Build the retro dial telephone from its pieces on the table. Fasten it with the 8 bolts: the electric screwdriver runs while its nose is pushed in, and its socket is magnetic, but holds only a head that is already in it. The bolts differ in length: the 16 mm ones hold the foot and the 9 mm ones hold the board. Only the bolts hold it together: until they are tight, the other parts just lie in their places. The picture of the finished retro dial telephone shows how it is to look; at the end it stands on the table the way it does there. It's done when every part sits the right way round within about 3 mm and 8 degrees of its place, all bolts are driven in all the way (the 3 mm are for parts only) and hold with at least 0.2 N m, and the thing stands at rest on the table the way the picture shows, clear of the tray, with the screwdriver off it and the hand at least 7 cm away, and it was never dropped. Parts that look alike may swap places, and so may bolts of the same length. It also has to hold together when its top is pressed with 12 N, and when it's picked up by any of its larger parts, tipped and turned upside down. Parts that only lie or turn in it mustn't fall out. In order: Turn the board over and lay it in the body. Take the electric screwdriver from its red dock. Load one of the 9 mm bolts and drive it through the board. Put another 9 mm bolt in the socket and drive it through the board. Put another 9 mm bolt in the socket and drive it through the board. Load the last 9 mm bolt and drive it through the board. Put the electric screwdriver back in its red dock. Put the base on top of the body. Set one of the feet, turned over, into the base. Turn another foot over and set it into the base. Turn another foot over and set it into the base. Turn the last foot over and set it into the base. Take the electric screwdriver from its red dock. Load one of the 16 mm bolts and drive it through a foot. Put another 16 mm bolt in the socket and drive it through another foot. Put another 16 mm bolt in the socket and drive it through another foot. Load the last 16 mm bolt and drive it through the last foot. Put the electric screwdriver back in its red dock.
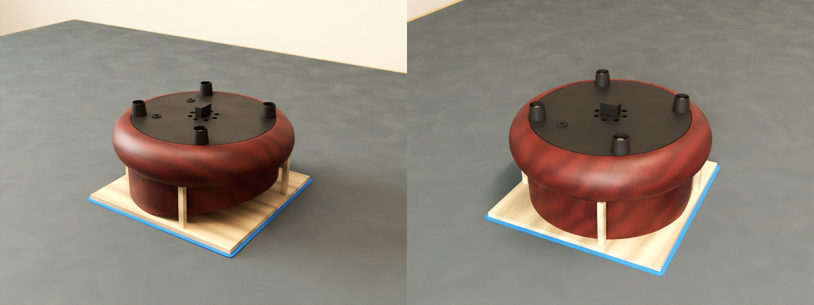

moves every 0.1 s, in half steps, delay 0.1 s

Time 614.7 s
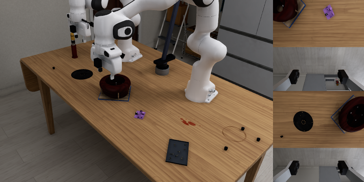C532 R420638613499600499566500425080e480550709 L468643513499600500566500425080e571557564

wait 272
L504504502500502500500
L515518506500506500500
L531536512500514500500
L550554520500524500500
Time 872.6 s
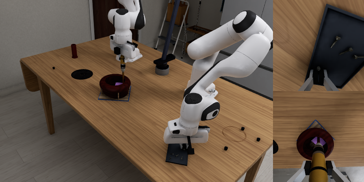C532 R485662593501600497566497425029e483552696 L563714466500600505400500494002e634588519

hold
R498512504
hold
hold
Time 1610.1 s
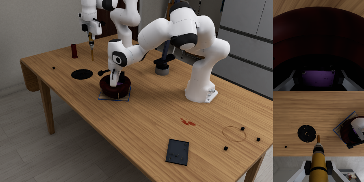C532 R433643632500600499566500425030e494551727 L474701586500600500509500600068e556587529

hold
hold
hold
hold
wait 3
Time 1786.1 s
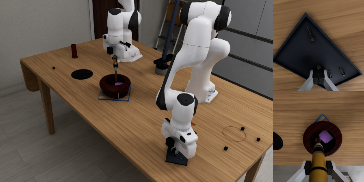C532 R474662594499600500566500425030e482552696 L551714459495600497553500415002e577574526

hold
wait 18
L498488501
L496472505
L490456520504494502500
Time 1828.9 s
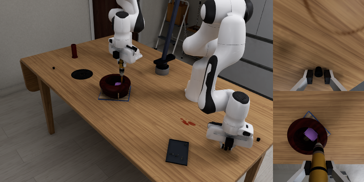C532 R484662578499600499567500425030e479556684 L612713465500600500595500468018e600569527

L500500500500500500495
hold
L500500500500500500495
hold
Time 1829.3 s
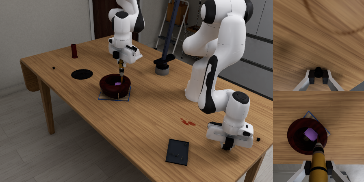C532 R484662578499600499566500425030e479556683 L612713465500600500595500468015e600569527

hold
hold
hold
hold
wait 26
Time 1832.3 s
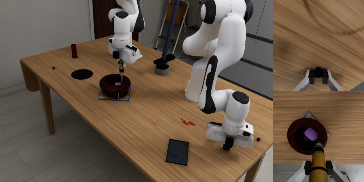C532 R484662578499600499566500425030e479556683 L612713465500600500595500468015e600569527

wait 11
R501510502
hold
hold
R500506500
R500500500
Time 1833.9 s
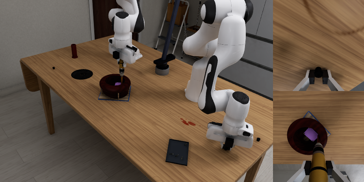C532 R484662578499600499566500425030e479556683 L612713465500600500595500468015e600569527

R501494502
R501492502
R498488501
R494482502
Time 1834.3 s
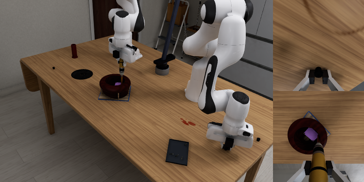C532 R484661578499600499566500425030e479556684 L612713465500600500595500468015e600569527

R485482504
R474492502
R466496501
R463498500
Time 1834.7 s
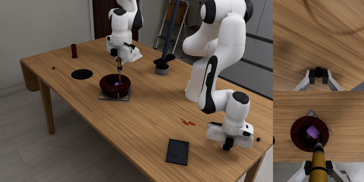C532 R480659579499600499566500425030e479555686 L612713465500600500595500468015e600569527

R466498501
R473502500
R484504499
hold
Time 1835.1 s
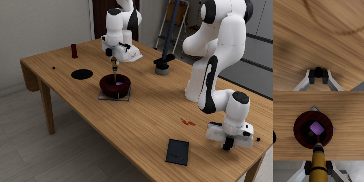C532 R474659579499600499566500425030e478555686 L612713465500600500595500468015e601569527

hold
hold
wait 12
R500502500
R500504500
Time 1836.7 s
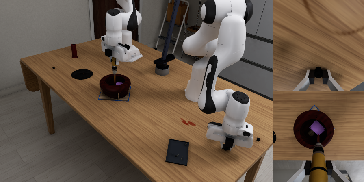C532 R473660579499600499566500425030e477555686 L612713465500600500595500468015e600569527

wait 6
R500500500
hold
R500502500
hold
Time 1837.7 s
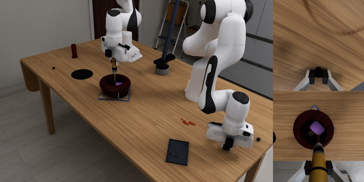C532 R473660579499600499566500425030e477555685 L612713465500600500595500468015e600569527

hold
R500500500
hold
hold
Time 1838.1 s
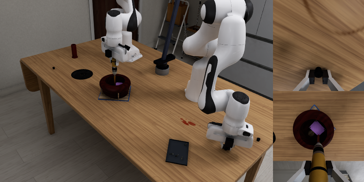C532 R473661579499600499566500425030e477555685 L612713465500600500595500468015e600569527

R500500500
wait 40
R500502500
R500506500
R500510500
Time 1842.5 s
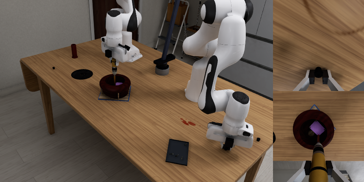C532 R473661579499600499566500425030e477555685 L612713465500600500595500468015e600569527

hold
R501508502
R501508502
R501508502
